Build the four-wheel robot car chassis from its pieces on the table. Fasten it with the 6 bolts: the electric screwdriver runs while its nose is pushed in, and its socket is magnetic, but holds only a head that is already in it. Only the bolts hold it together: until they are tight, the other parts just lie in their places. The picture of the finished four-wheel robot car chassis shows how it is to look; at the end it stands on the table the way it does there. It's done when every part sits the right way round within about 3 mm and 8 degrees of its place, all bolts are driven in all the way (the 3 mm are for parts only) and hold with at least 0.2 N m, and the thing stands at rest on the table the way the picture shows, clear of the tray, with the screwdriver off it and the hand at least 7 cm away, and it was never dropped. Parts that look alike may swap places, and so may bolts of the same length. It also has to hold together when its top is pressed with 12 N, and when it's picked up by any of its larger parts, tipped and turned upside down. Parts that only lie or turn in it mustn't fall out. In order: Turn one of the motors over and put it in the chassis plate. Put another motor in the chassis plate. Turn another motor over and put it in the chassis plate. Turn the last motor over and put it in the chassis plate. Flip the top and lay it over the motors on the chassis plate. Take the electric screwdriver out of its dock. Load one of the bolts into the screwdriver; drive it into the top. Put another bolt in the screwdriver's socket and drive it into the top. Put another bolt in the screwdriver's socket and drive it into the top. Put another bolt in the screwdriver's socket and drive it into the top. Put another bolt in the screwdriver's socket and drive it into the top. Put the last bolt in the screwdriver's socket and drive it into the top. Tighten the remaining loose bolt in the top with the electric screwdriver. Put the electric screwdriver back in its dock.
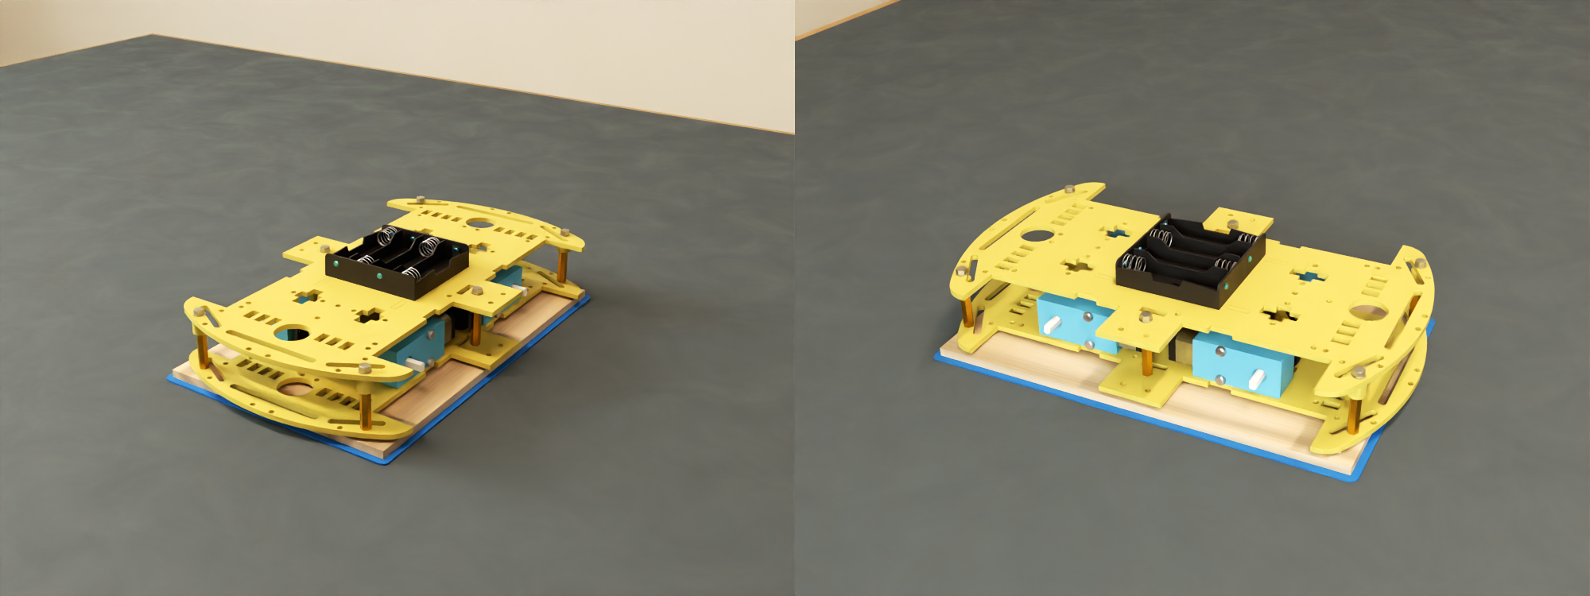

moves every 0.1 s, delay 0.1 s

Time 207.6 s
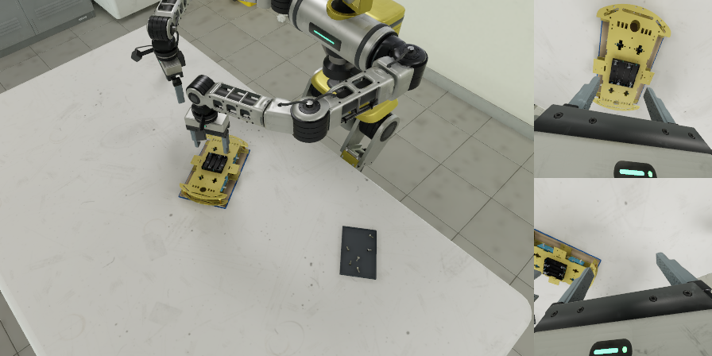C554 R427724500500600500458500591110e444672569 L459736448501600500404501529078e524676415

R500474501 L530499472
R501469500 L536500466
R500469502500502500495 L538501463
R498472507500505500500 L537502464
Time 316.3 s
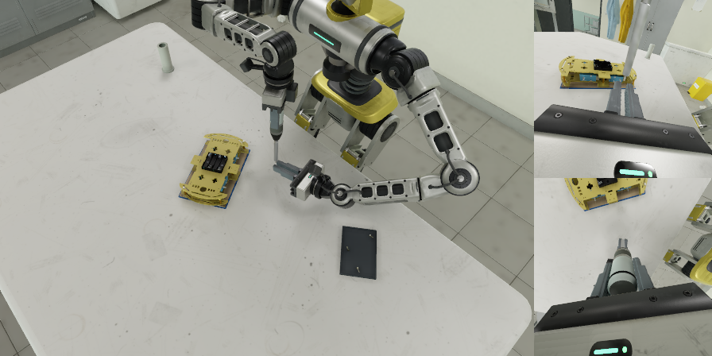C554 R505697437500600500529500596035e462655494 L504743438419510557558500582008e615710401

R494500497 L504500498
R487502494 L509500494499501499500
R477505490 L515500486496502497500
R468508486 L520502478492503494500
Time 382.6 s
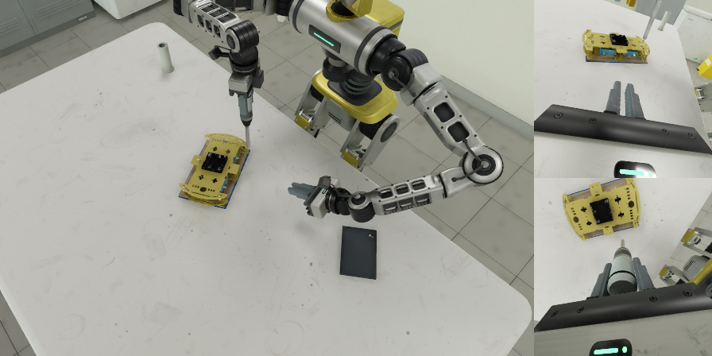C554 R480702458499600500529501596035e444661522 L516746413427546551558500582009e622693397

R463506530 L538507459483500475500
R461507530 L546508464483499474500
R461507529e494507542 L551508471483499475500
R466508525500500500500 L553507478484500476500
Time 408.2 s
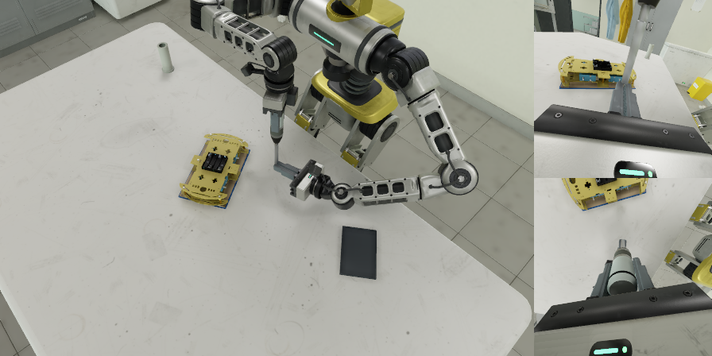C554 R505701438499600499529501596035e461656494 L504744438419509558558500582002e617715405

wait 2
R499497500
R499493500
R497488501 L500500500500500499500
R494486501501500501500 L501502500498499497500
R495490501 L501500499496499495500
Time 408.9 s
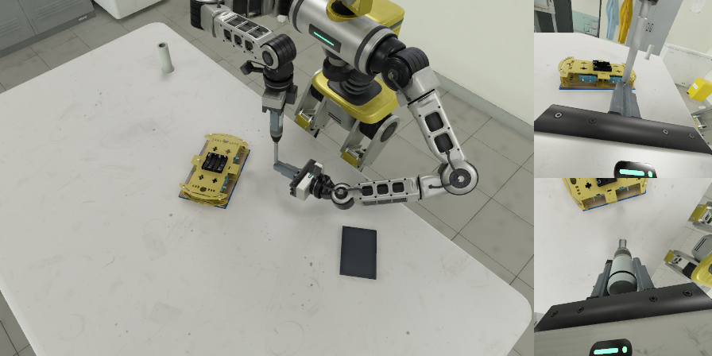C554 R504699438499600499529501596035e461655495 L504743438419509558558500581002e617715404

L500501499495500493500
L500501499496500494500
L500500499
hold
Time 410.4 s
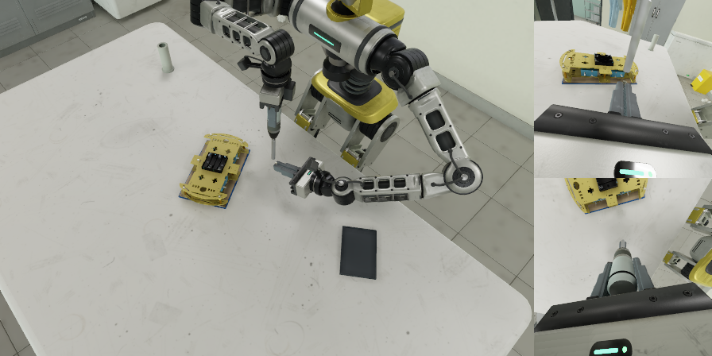C554 R503697438499600500529500596035e461654495 L504743438420520556557500582002e616709401

hold
hold
hold
hold
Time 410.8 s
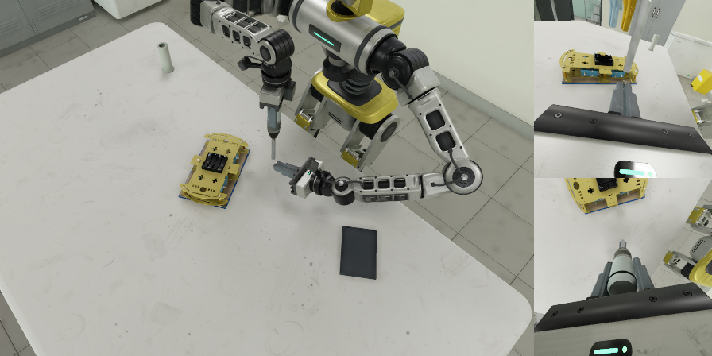C554 R503697438499600500529500596035e461654495 L504743438420520556557500582002e616709401

R503501498
R505504497
R504506498
R502505499
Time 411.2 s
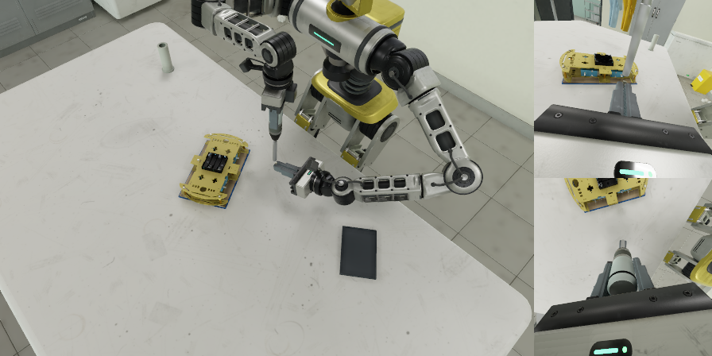C554 R504698438499600500529500596035e462654494 L504743438420520556557500582002e616709401

R501505500
R501506501
R501507501
R500507500
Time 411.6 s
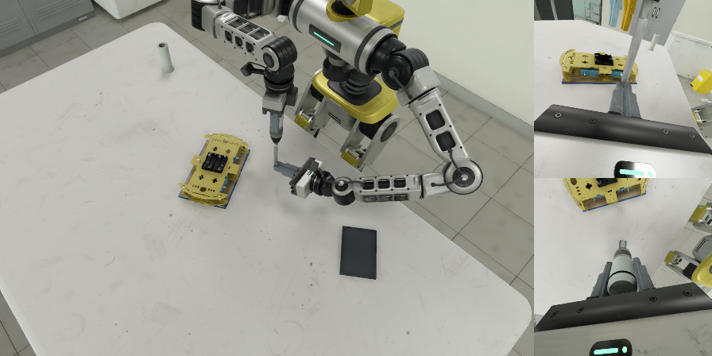C554 R505701438499600500529500596035e462656494 L504744438420520556557500582002e616709401

R500506500
R499504501
R499503501500500500500
R499503499
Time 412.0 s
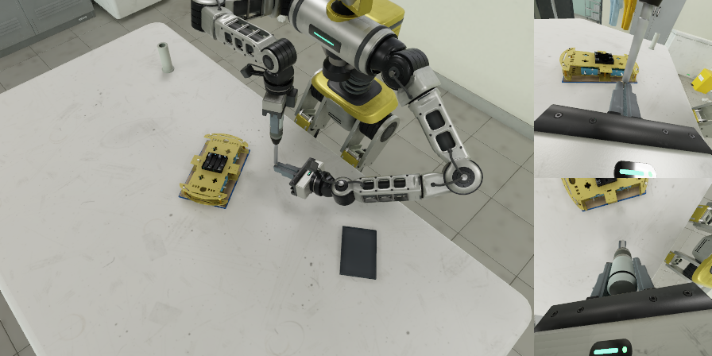C554 R504702438499600500529500596035e461656494 L504744438420521556557500582002e616709400

R500503499
R501503500
hold
R501502501
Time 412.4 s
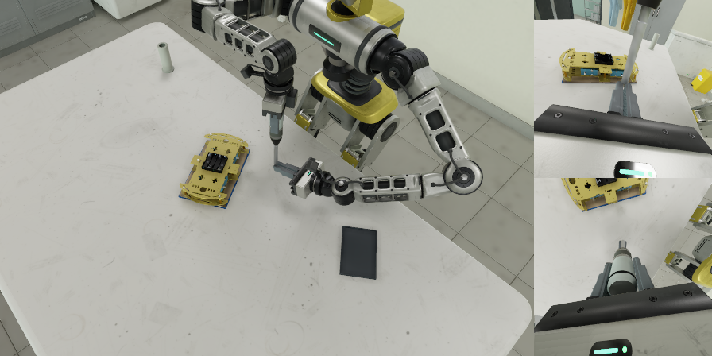C554 R505702438499600501529500596035e461656494 L504744438420520556557500582003e616709400

R500499500
R500496500
R500497500
hold
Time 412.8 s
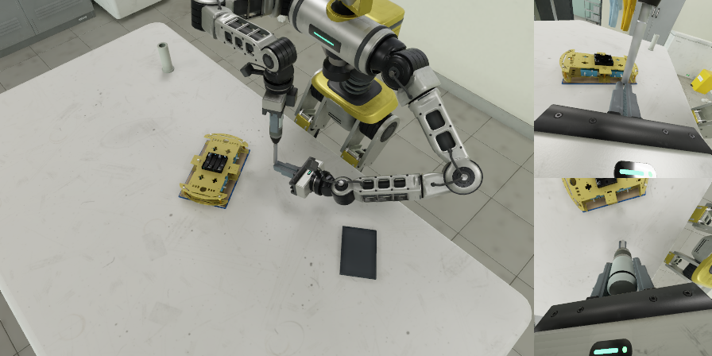C554 R504701438499600501529500596035e461656494 L504743438420520556557500582002e616709401

R500499499
hold
hold
R501497500
R501493500
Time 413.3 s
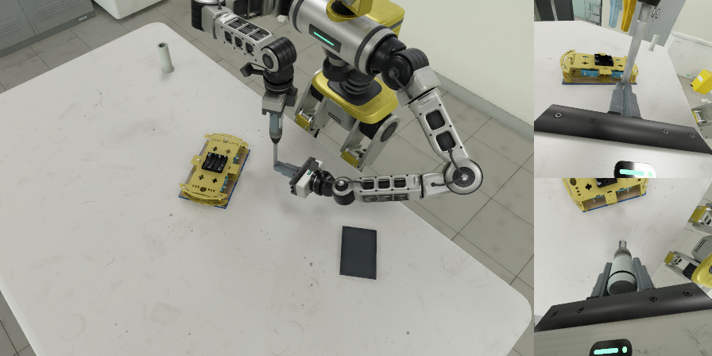C554 R504701438499600501529500596035e462656494 L504743438420520556557500582002e616709401

R500489500 L500500501501500501500
R497488502 L500501501502500502500
R495491503 L499500501504501506500
L499499501506501510500
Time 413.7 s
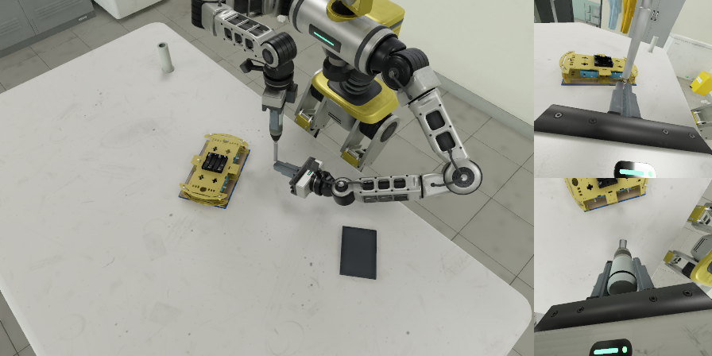C554 R504698438499600500529500596035e461654494 L504743438419517557557500582002e616711401

L500500501507500509500
L500500500504499505500
hold
hold
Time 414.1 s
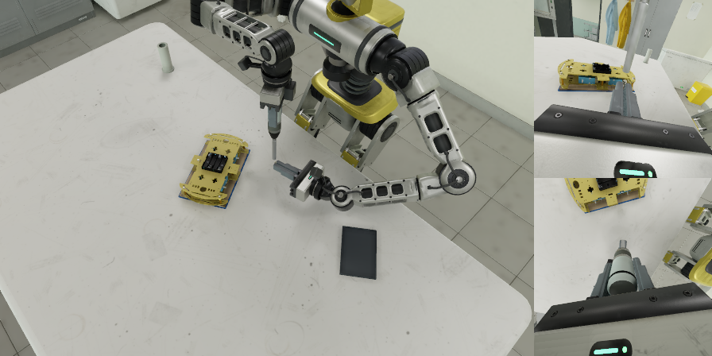C554 R503697438499600500529500596035e461654495 L504743438418504558558500582002e617718407

hold
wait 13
R501502501
R502506501
R501507500
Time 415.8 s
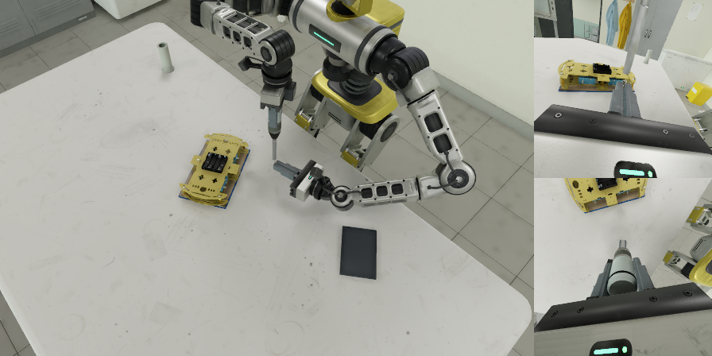C554 R504698438499600500529500596035e461655495 L504743438418504558558500582002e617718407

R500505500
R500505500
R500506500
R500507500
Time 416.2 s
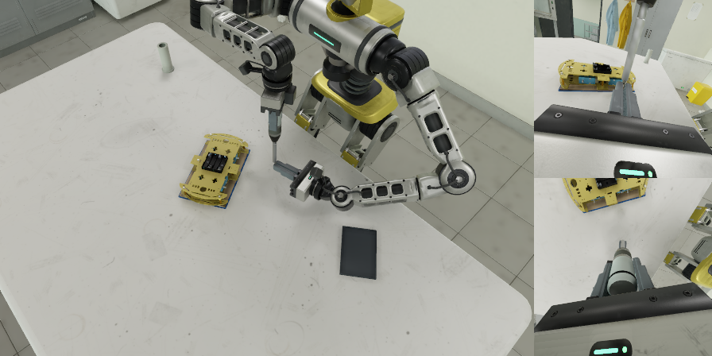C554 R504700438499600500529500596035e461656495 L504743438418504557557500582002e617718407

R500508500
hold
hold
hold
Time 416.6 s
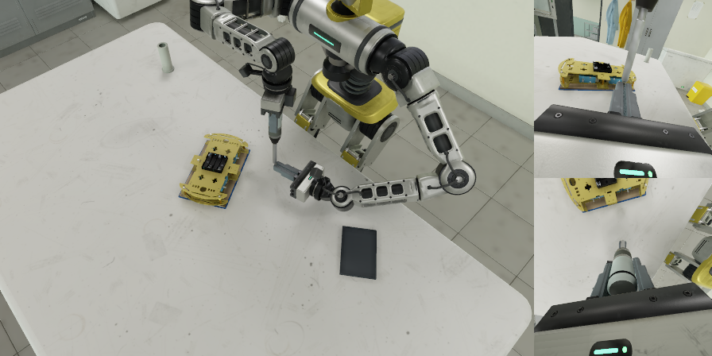C554 R504702438499600500529500596035e460656495 L504744438418505557557500582002e617717407

R499503500
hold
R500504500
R500504501
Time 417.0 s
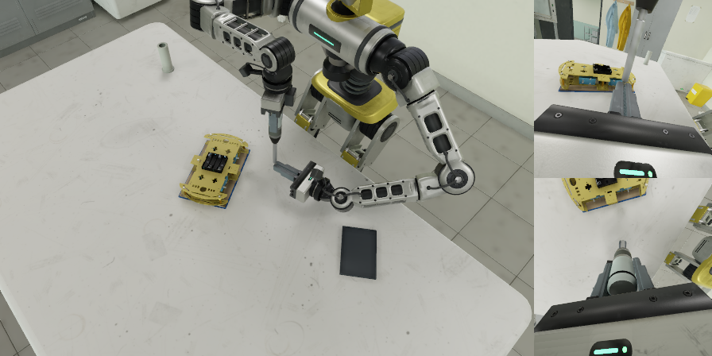C554 R504702438499600500529500596035e460656495 L504743438418502558558500582002e617719408

hold
R499500500
R500496500
R500497500
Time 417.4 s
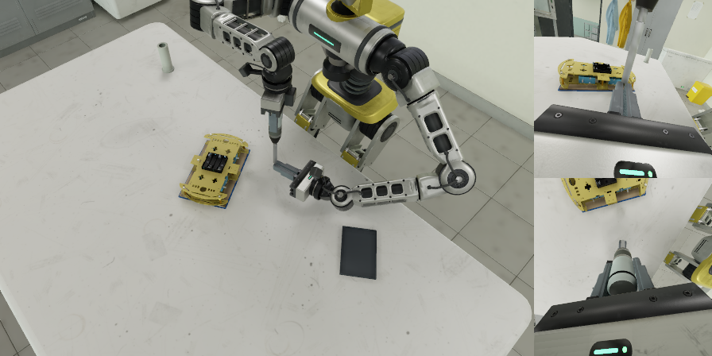C554 R504701438500600500529500596035e460656495 L503743438418504557558500582002e617717407

R500499500
hold
hold
hold
L500501500500500500514
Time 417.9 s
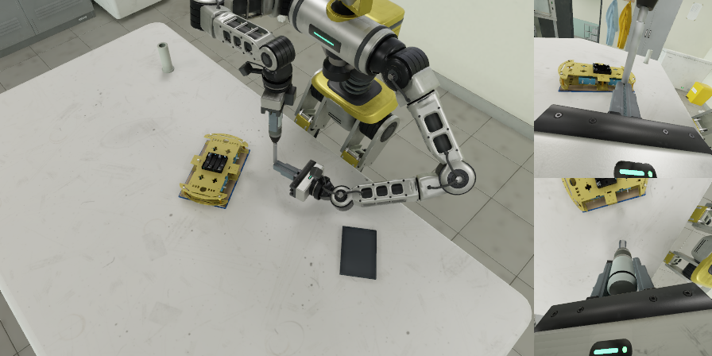C554 R504701438499600500529500596035e461656495 L503743438418504558558500582002e617718407

R500500500 L500501500500500500508
R501500500
hold
hold
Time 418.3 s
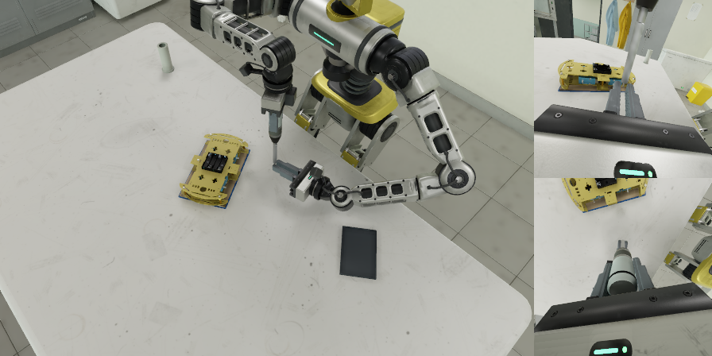C554 R504701438499600500529500596035e461656494 L503743438418504558558500582010e617718407

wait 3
R500498500
R499496500
R499492500
R500488500
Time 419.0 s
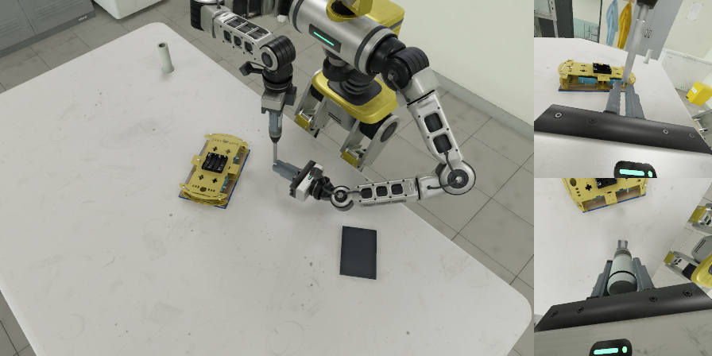C554 R504700438499600500529500596035e461656494 L503743438418504558558500582010e617718407

R501488500
R501492500
hold
hold
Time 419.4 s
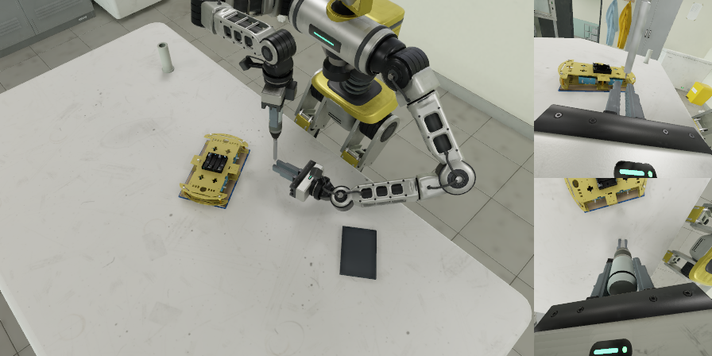C554 R504697438499600500529500596035e462654494 L503743438418504558558500582010e617718407

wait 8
R499499500
R495501500
R488503502
R478506504
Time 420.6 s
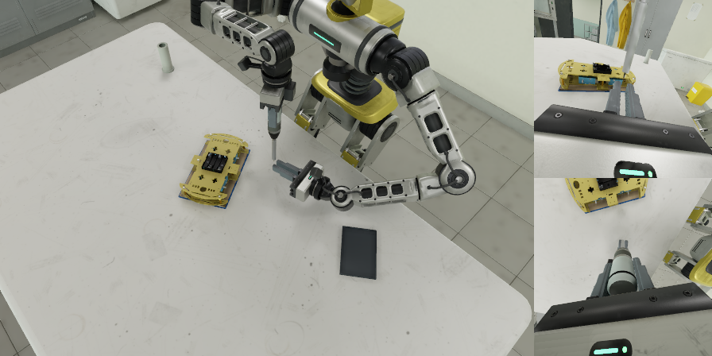C554 R503697438499600500529500596035e461654495 L504743438418504558558500582010e617718407

R469507506
R460511509
R454513511
R456516511
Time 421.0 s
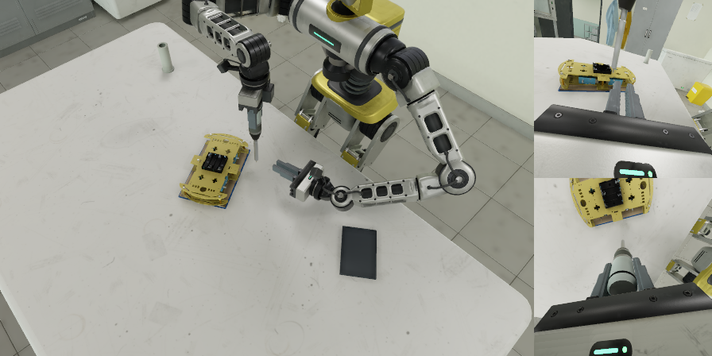C554 R485702442499600500529500596035e452659505 L503743438418504558558500582010e617718407

R461517509
R472516506
R481513503
R491511501
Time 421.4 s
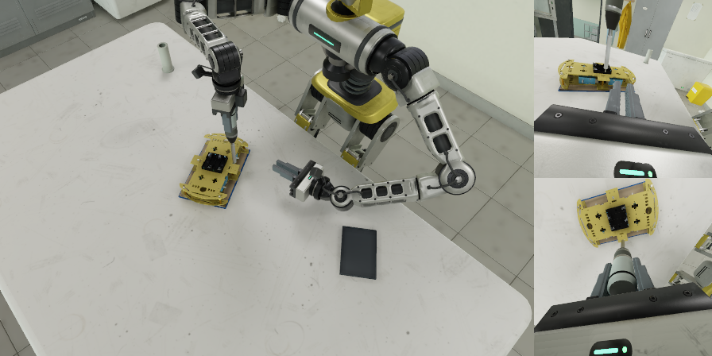C554 R473709445499600500529500596035e448663511 L503743438418504558558500582010e617718407

R496508500
hold
hold
hold
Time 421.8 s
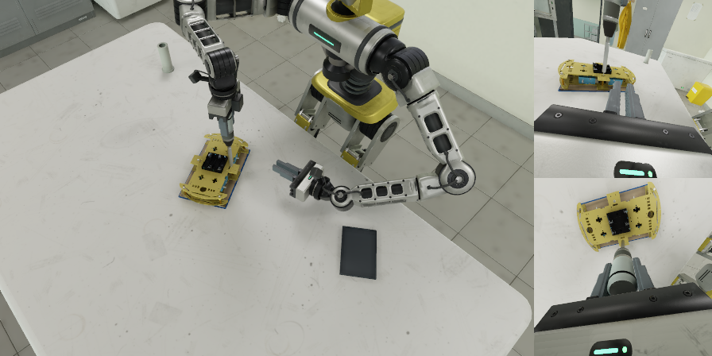C554 R471712445499600500529500596035e447665512 L503743438418504558558500582010e617718407

hold
R500499500
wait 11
R500501500
R500502500
R500502500
R500501500
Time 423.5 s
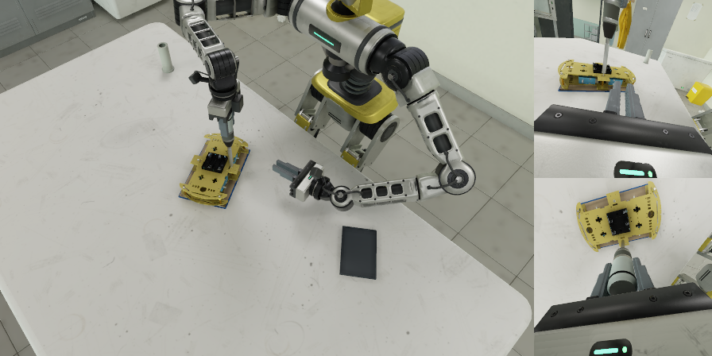C554 R471713445499600500529500596035e447665512 L503743438418504558558500582010e617718407

R500502500
R499503500
R499502500
hold
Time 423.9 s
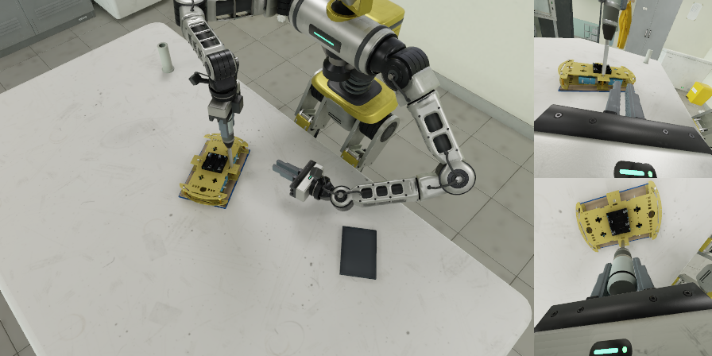C554 R471714445499600500529500596035e447666512 L504743438418504558558500582010e617718407

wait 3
R500501500
R500499501
R500496501
hold
R500498500
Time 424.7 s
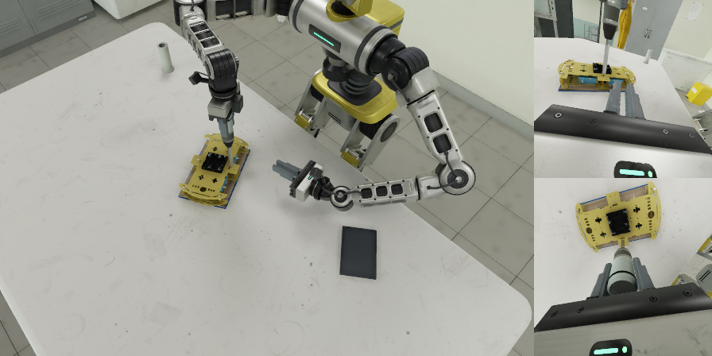C554 R471713445499600500529500596035e447665512 L503743438418504558558500582010e617718407

R500502500
R500504501
hold
hold
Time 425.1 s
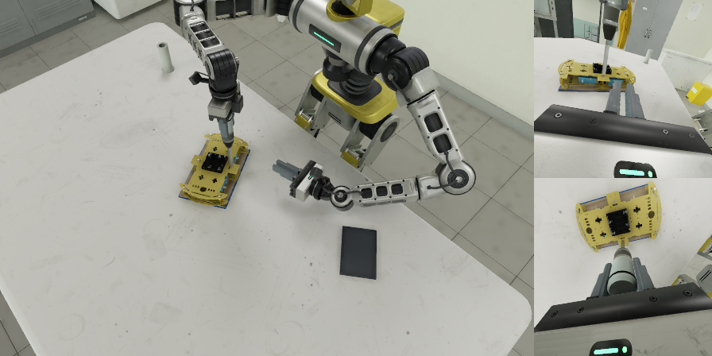C554 R471714446499600500529500596035e446666512 L504743438418504558558500582010e617718407

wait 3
R500500500
R500497500
R500496500
R500497499
R500500499
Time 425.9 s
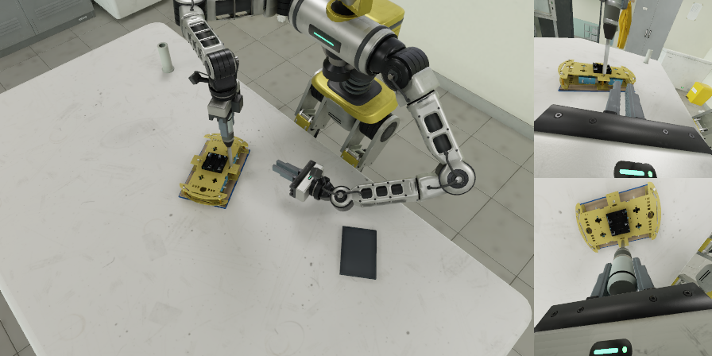C554 R471713446499600500529500596035e447665512 L503743438418504558558500582010e617718407

R500503500e500498501
R501503500
hold
R500502500
